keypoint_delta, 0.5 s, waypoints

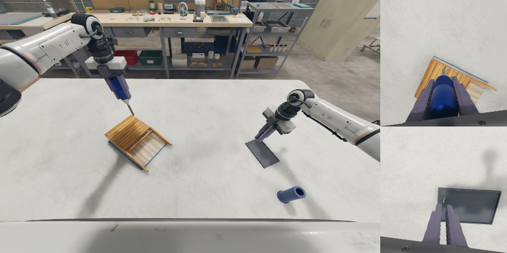R 357 557 356, -19 98 -5, 28 0 -96, 10. L -309 376 474, 0 100 0, 100 0 -1, 37. Base. Head 0 52. Camera 600, 0 79 62, 100 0 0

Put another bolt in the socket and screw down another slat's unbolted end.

R499505500500501499500501499 L500502499463500502536500501 B500500500 E500501
